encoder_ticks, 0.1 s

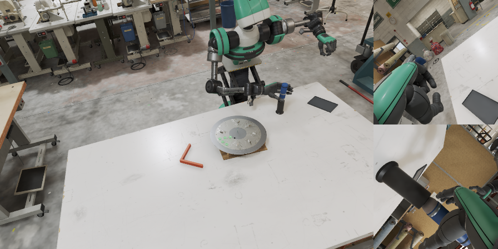R joints 41 19 -22 98 89 -56 -146, 616 7 130, 82 57 -8, -58 81 -14, 96, tips 16 -12 123, 21 105 124, 4 106 126, -12 106 122, -28 104 102. L joints 134 90 -98 133 60 -61 50, 530 298 269, 42 0 -91, -91 1 -42, 2, tips 17 -34 106, 18 -60 108, 7 -43 74, -10 -40 66, -21 -39 59. Torso joints 150. Base. Camera 1684 -772 1064, -75 12 -66, 26 96 -13
2520,2267,1800,3161,3057,1410,391,96,16,-12,123,21,105,124,4,106,126,-12,106,122,-28,104,102,3574,3074,930,3558,2730,1353,2619,2,17,-34,106,18,-60,108,7,-43,74,-10,-40,66,-21,-39,59,150,0,0,2048

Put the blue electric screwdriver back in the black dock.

2437,2324,1840,3268,3076,1405,409,96,16,-12,123,21,105,125,4,106,126,-12,106,122,-28,104,103,3574,3074,930,3557,2730,1354,2619,3,17,-34,106,18,-60,107,7,-43,75,-10,-41,66,-21,-39,59,150,0,0,2048
